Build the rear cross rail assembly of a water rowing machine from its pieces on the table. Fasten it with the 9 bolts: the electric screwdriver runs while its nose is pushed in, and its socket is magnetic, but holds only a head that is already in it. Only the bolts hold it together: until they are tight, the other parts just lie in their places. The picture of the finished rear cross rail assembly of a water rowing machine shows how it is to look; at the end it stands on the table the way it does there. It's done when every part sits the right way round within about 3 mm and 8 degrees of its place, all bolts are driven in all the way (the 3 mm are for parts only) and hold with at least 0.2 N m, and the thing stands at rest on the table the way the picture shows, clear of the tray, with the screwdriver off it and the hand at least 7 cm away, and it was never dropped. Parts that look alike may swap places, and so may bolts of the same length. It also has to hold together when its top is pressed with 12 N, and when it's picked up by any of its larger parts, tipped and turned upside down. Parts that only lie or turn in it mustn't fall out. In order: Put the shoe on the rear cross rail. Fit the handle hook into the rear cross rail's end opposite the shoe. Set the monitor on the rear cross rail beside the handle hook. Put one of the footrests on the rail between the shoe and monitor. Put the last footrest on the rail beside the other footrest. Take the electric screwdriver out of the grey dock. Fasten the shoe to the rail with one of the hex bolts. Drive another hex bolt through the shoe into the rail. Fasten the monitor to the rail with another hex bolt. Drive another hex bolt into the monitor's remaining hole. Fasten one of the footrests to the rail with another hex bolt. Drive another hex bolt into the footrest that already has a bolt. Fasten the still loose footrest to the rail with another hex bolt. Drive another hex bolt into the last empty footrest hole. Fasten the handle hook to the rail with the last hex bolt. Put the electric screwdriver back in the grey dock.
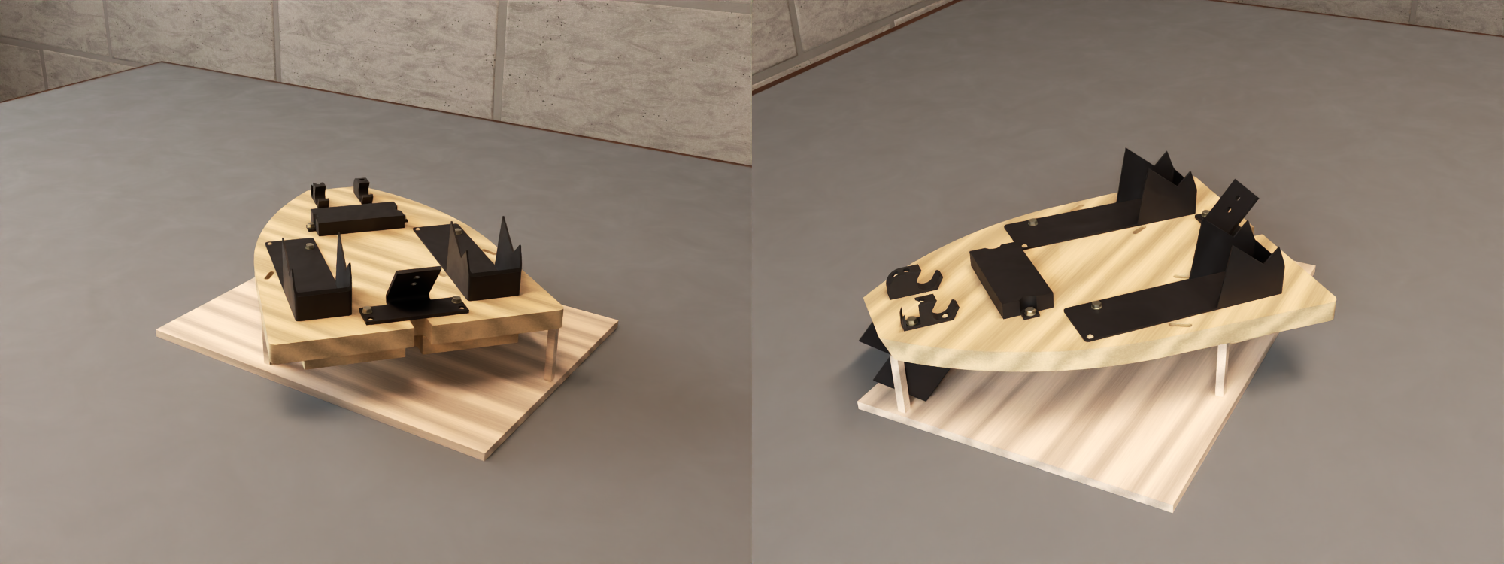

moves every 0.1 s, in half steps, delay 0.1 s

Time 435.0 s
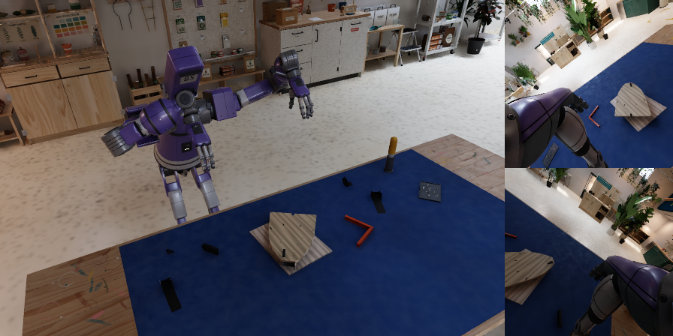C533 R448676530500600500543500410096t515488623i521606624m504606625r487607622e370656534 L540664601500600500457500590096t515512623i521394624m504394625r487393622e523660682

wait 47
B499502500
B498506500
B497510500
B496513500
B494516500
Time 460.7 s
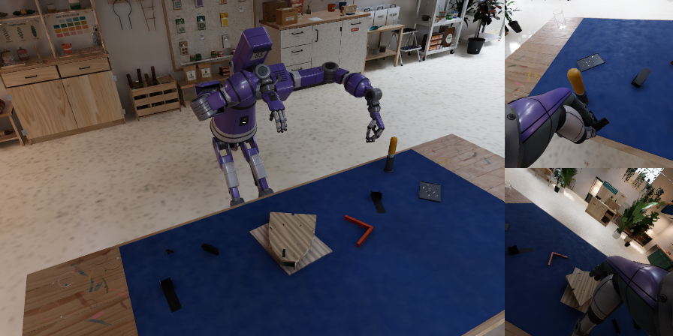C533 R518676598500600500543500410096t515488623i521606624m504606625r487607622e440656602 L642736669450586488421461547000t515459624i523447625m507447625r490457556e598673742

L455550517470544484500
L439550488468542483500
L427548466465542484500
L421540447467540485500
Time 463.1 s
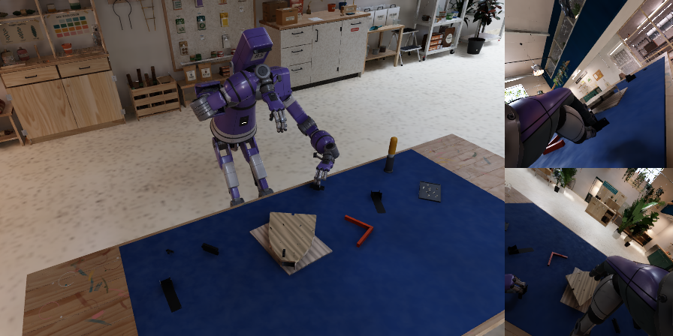C533 R518676598500600500543500410096t515488623i521606624m504606625r487607622e440656602 L567767606474577442530564571000t515459624i524447625m507447625r490457556e567742719

hold
hold
hold
hold
L500508500
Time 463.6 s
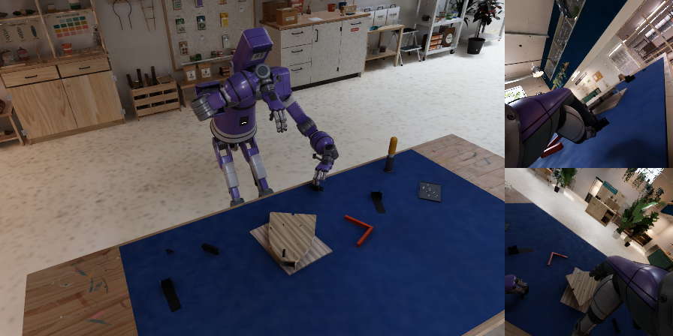C533 R518676598500600500543500410096t515488623i521606624m504606625r487607622e440656602 L566767605474577441531564570000t515459624i524447625m507447625r490457556e566742718

L500520500499500497500
L499528502
L499526502
L501520503
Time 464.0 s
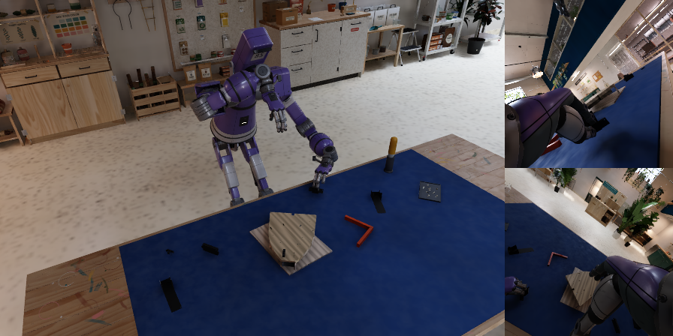C533 R518676598500600500543500410096t515488623i521606624m504606625r487607622e440656602 L566771605475577441531564570000t515459624i524447625m507447625r490457556e565743718

hold
L500502500
hold
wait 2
L501500498499502502500
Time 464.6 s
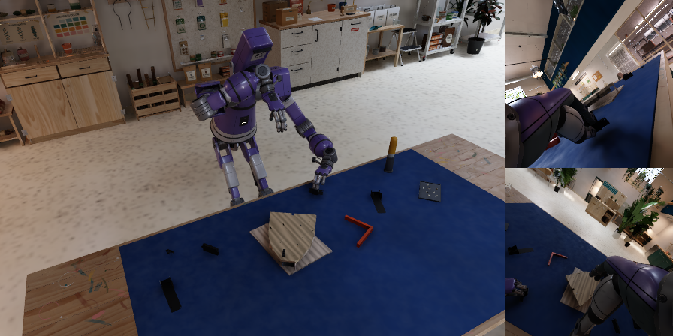C533 R518676598500600500543500410096t515488623i521606624m504606625r487607622e440656602 L566773605475577441531564570000t515459624i524447625m507447625r490457556e564744718

L499502497501502503500
hold
L500504500t503484494
L502504501
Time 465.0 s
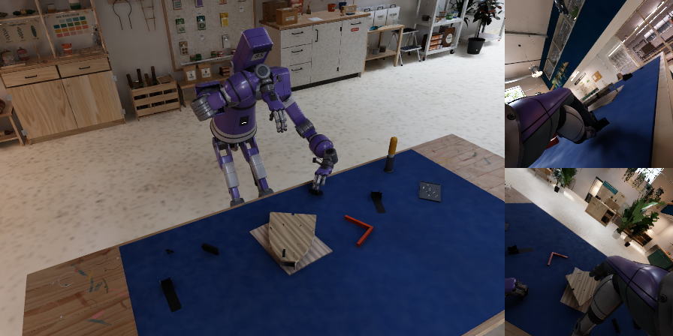C533 R518676598500600500543500410096t515488623i521606624m504606625r487607622e440656602 L566773605473577442531564570000t515459624i524447625m507447625r490457556e564744717

L500506500
hold
L500502500
hold
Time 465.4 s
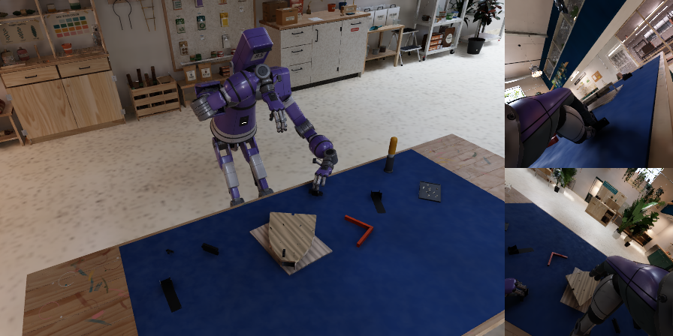C533 R518676598500600500543500410096t515488623i521606624m504606625r487607622e440656602 L566774605473577442531564570000t516459624i524447625m507447625r490457556e563744716

L500502500
Lt502484494
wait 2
L500502500
hold
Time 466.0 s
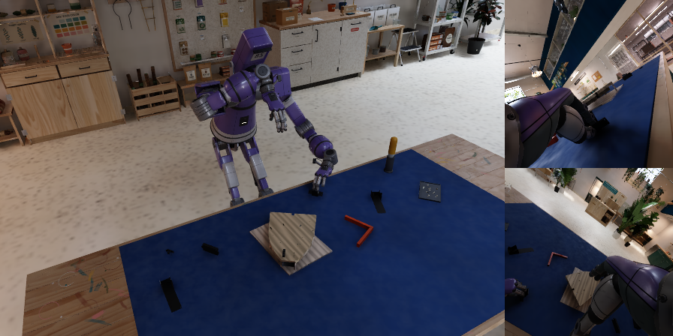C533 R518676598500600500543500410096t515488623i521606624m504606625r487607622e440656602 L566774605473577442531564570000t516459624i524447625m507447625r490457556e563744716

hold
hold
hold
Lt502485494i498507497m499507496e468520489
L500500500t501493498i499503499m500503499
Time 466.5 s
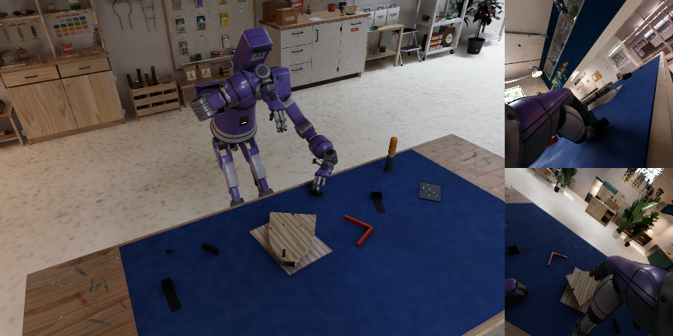C533 R518676598500600500543500410096t515488623i521606624m504606625r487607622e440656602 L566775605473577442532564570000t516459624i524447625m507447625r490457556e563744716

L497500501t500501500i500499500m500499500
Li500499500
Lt500502500i500498500m500498500
Lt500502500i500498500m500498500
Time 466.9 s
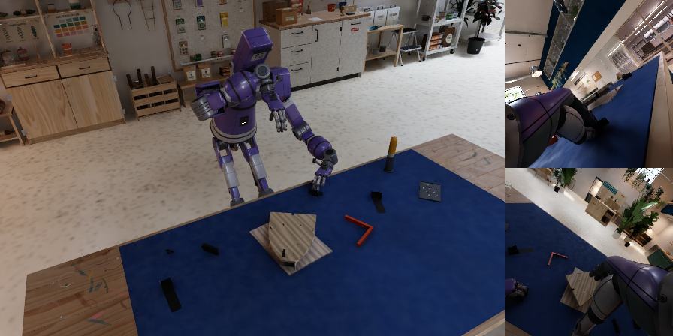C533 R518676598500600500543500410096t515488623i521606624m504606625r487607622e440656602 L566775605473577442531564570001t515461625i524445626m507446625r490457556e559747715

Lt500503500i500496500m500496500
Lt500507500i500494500m500494500r500501504
Lt500508500r500501505
L502500501t500508500r500501505
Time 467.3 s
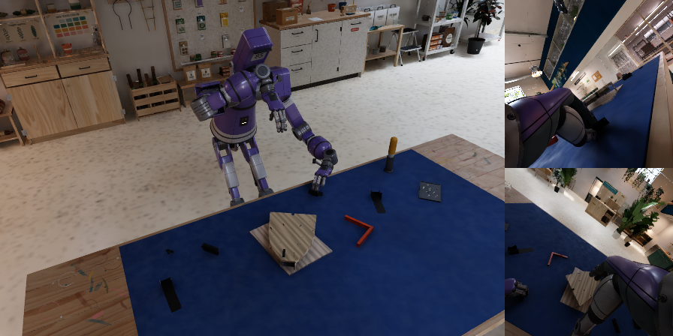C533 R518676598500600500543500410096t515488623i521606624m504606625r487607622e440656602 L566774605473577442531564570008t515464624i524441626m507441625r490458558e559747715

Lt500508500m500498500r500501505
Lt499507501r500501505
Lt499507501
L500502500
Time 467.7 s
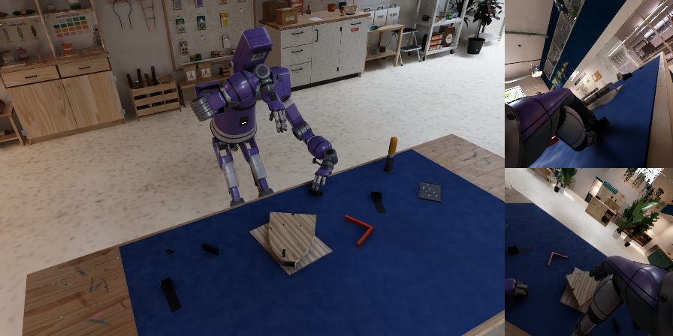C533 R518676598500600500543500410096t515488623i521606624m504606625r487607622e440656602 L566774605473577442531564570014t516467623i524439626m507438625r490460565e559746715

Lt499507502
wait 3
Lt498507502
hold
L501502503
L504498508t498508502
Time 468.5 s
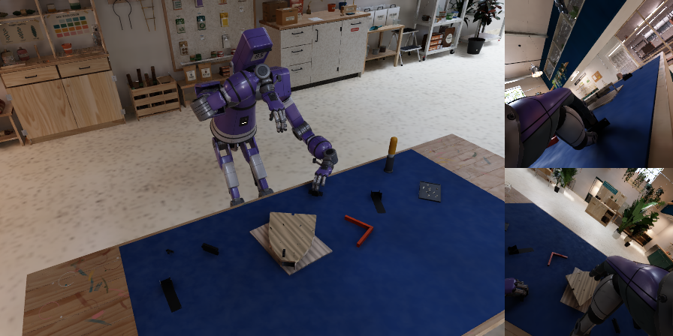C533 R518676598500600500543500410096t515488623i521606624m504606625r487607622e440656602 L566774605473577442531564570015t515468624i524439626m507438625r490460566e559746715

L508490513
L511480518
L516470522
L522462522t501496499
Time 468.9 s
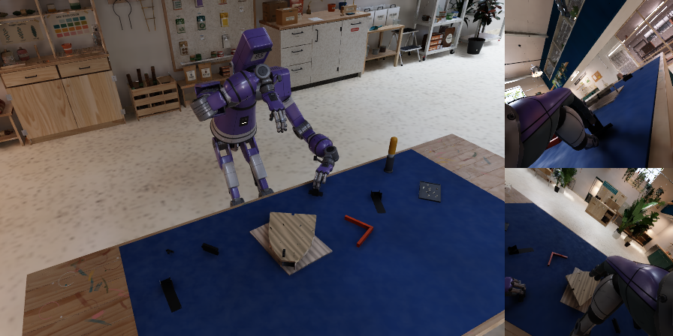C533 R518676598500600500543500410096t515488623i521606624m504606625r487607622e440656602 L567771608473577442531564570022t514475626i524439626m507438625r490460566e561746718

L533456521t501494499
L542452518
L541456516t501497499
L534464511
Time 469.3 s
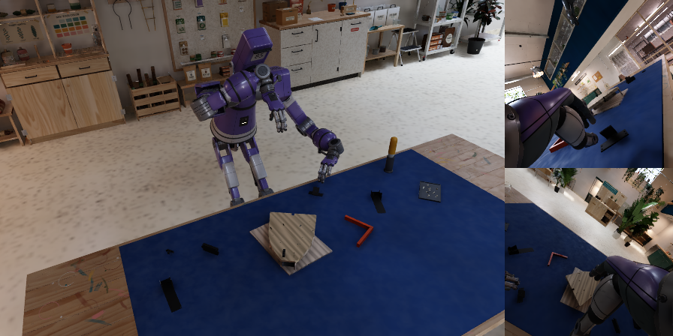C533 R518676598500600500543500410096t515488623i521606624m504606625r487607622e440656602 L575762612474577442531564570016t514470625i524439626m507438625r490460566e565743722

L523478507
L511488504
L504496501
hold
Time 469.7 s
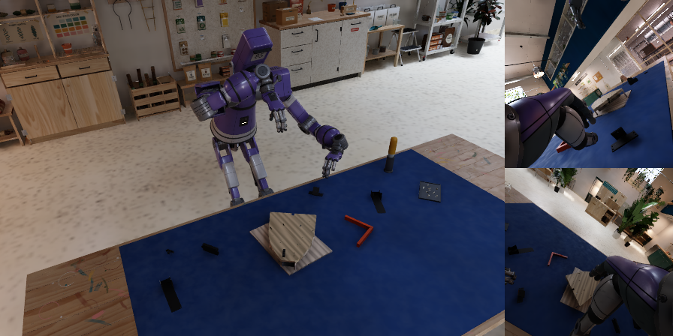C533 R518676598500600500543500410096t515488623i521606624m504606625r487607622e440656602 L579757614473577442531564570015t515469624i524439626m507438625r490460566e569741722

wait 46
L501500503503498503500
L501498504510496509500i500499500
L504498508520494517500
L505496510530494525500t500501500m500499500
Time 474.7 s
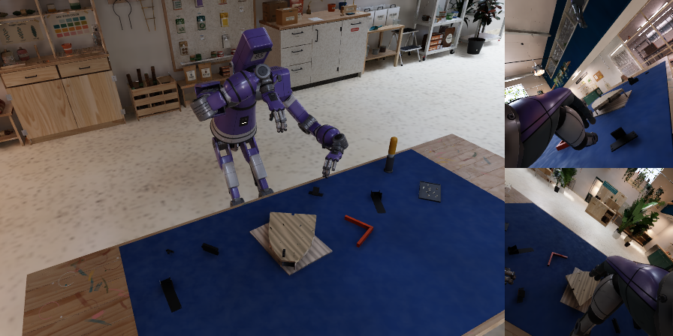C533 R518676598500600500543500410096t515488623i521606624m504606625r487607622e440656602 L579757614472578444528563572015t515469624i524438626m507438625r490460566e569740723

L508498515536492531500
L509498518539488534500i500499500
L511500518542484533500
L515498518544482533500t500501500i500499500m500499500
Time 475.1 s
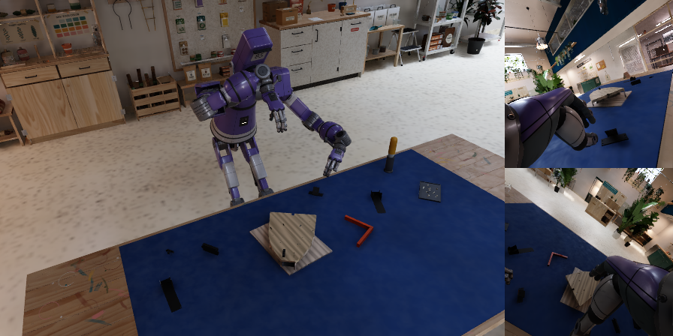C533 R518676598500600500543500410096t515488623i521606624m504606625r487607622e440656602 L580757618458582461512548587017t515469624i524438626m507437625r490460566e575735724

L517500518542480533500
L517502518543476531500i500499500
L520502517543474531500e526468504
L522500516541472528500t500501500m500499500
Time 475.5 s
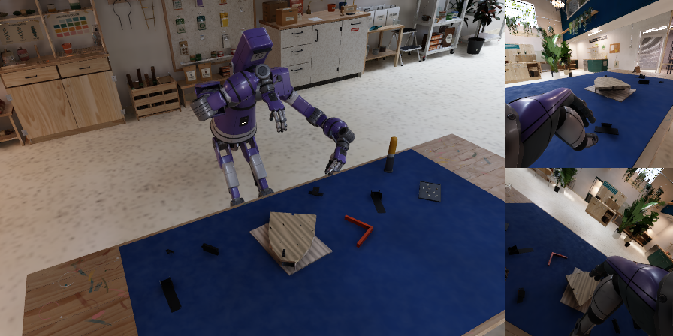C533 R518676598500600500543500410096t515488623i521606624m504606625r487607622e440656602 L582757622443579478490520598019t515470624i524437626m507436625r490460566e581730724

L525498514540470526500
L524500516540468526500i500499500
L525500514538466525500
L527502513539462523500t500501500m500499500
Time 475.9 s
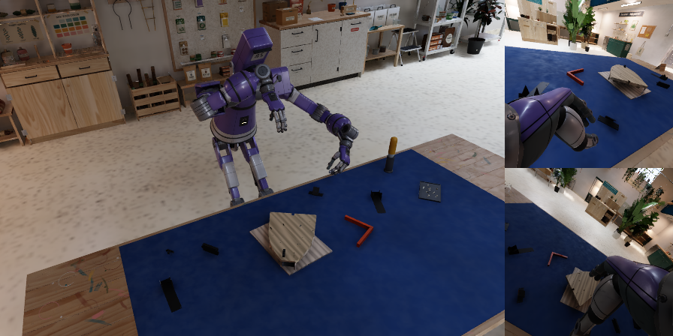C533 R518676598500600500543500410096t515488623i521606624m504606625r487607622e440656602 L586757626431571487469487594021t515471624i524436626m507435625r490460566e586724724

L527502513537462521500
L529502514534460518500i500499500
L531502514534458518500
L533500515534458518500t500501500m500499500
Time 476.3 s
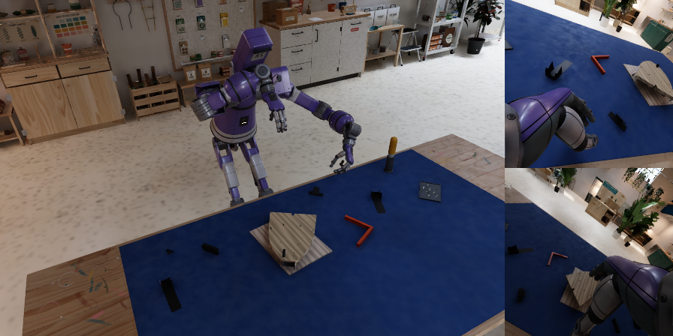C533 R518676598500600500543500410096t515488623i521606624m504606625r487607622e440656602 L592757629424564484449458575022t515472624i524435626m507434625r490460566e588719725

L535500514532456517500
L537500514531454514500
L537500516530454512500
L535500516530454512500
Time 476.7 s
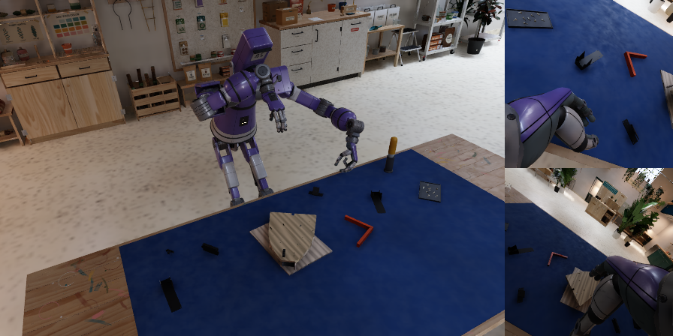C533 R518676598500600500543500410096t515488623i521606624m504606625r487607622e440656602 L599757631423559474437436544024t514473624i524434626m507434625r490460566e591716725

L536500518528452511500
L536500520529450509500
L537500521527450509500
L539498521525448508500
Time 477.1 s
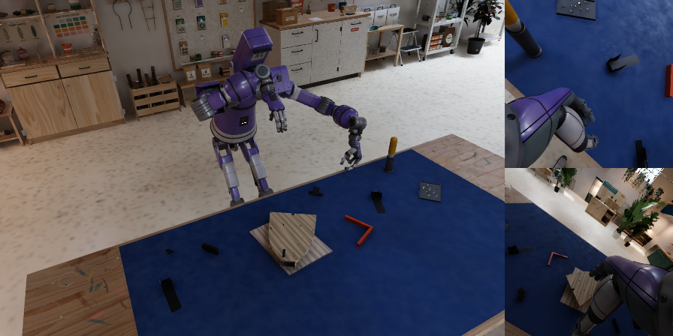C533 R518676598500600500543500410096t515488623i521606624m504606625r487607622e440656602 L607757635430559461433426507024t514473624i524434626m507434625r490460566e592713725

L539498523523448506500
L538500525524448504500
L537498527522448503500
L539496528520446502500
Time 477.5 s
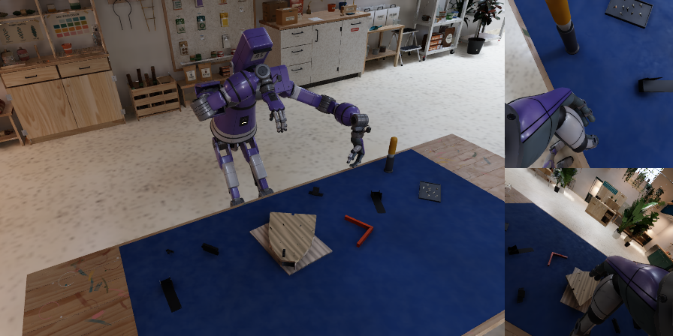C533 R518676598500600500543500410096t515488623i521606624m504606625r487607622e440656602 L615757639444564447442424470024t514473624i524434626m507434625r490460566e593711725

L537496527521448501500
L534498526519452500500
L527500521515460501500
L520500515511470499500
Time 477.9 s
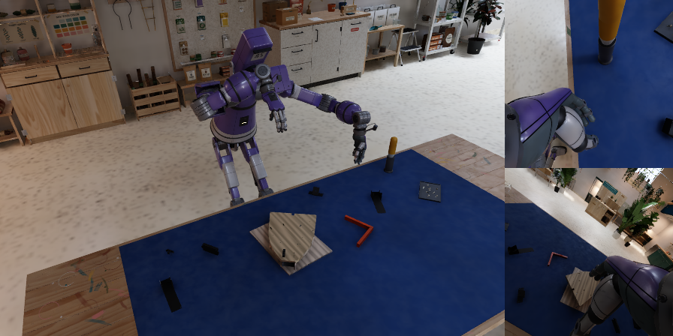C533 R518676598500600500543500410096t515488623i521606624m504606625r487607622e440656602 L624756645465572440459430441024t514473624i524434626m507434625r490460566e594709724

L514500509508480501500
L508500507506488500500
L505502504
hold
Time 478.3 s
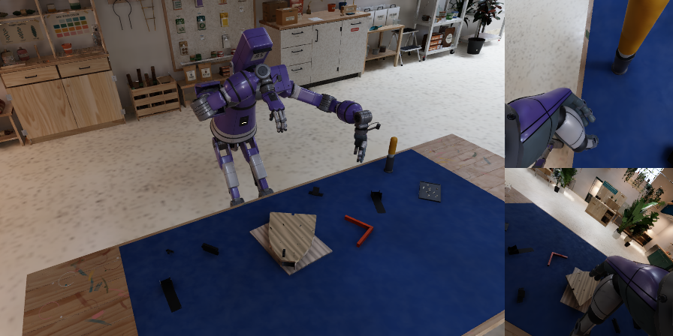C533 R518676598500600500543500410096t515488623i521606624m504606625r487607622e440656602 L628757647475575439470434431024t514473624i524434626m507434625r490460566e594709723

L500500500500500500500
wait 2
B500499500
B500497500
B500493500
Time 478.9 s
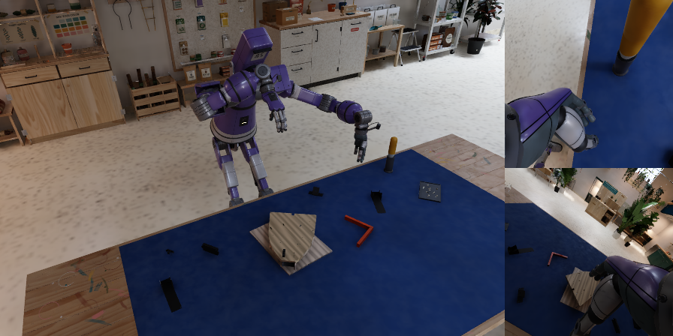C533 R518676598500600500543500410096t515488623i521606624m504606625r487607622e440656602 L628757647475576439471434430024t514473624i524434626m507434625r490460566e594709723

B500488500
B500483500
B500479500
B499476500
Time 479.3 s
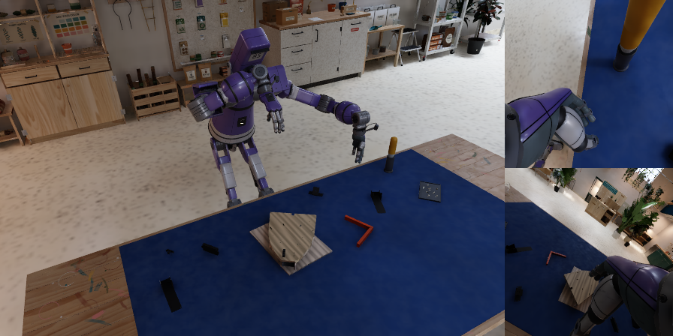C533 R515676596500600500543500410096t515488623i521606624m504606625r487607622e436656600 L624757645475575439471434430024t514473624i524434626m507434625r490460566e590709721

B499472500
B500469500
B500466500
B500465500
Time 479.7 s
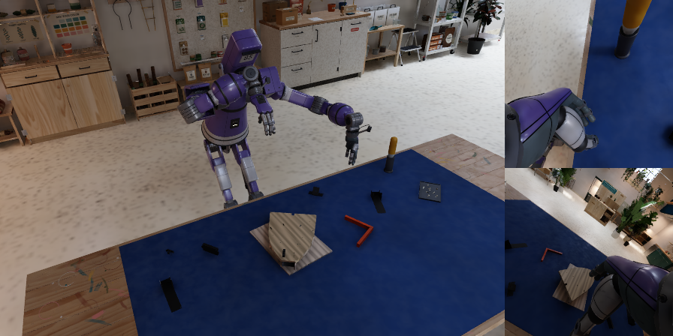C533 R504676592500600500543500410096t515488623i521606624m504606625r487607622e426656595 L614757641475575439471434431024t514473624i524434626m507434625r490460566e580709717

B499463500
B499462500
B499460500
B500460500
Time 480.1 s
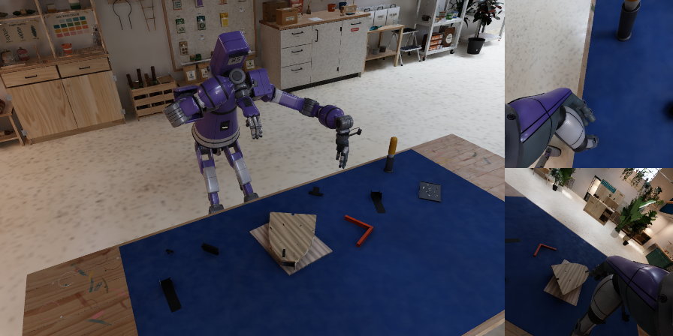C533 R490676585500600500543500410096t515488623i521606624m504606625r487607622e412656589 L600757634475575439471434430024t514473624i524434626m507434625r490460566e566709710

B500460499
B499461499
B499462500
B499463500
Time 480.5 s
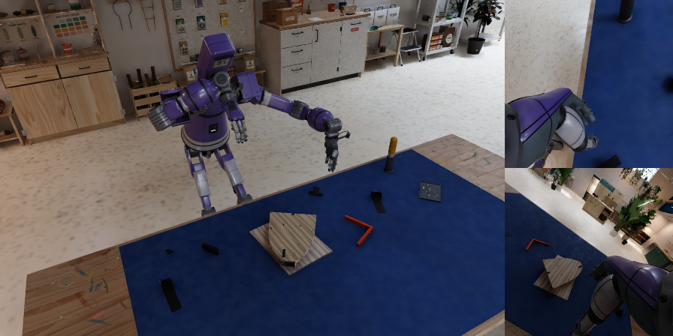C533 R475676578500600500543500410096t515488623i521606624m504606625r487607622e397656582 L585757627475576440470435430024t514473624i524434626m507434625r490460566e551709703

B500466500
B500468500
B500471500
B500475500
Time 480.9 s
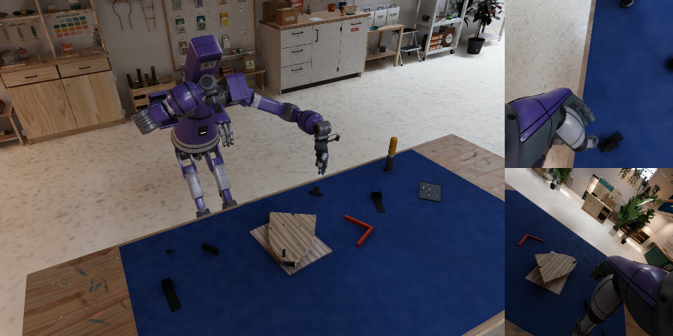C533 R462676572500600500543500410096t515488623i521606624m504606625r487607622e383656576 L571757621475576439470434430024t514473624i524434626m507434625r490460566e538709697

B500479500
B499482500
B499486500
B500491500
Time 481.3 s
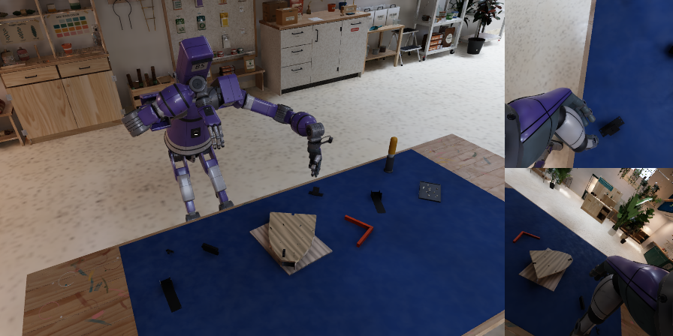C533 R454676568500600500543500410096t515488623i521606624m504606625r487607622e375656572 L563757617475576439470435430024t514473624i524434626m507434625r490460566e530709693

B500496500
hold
hold
hold
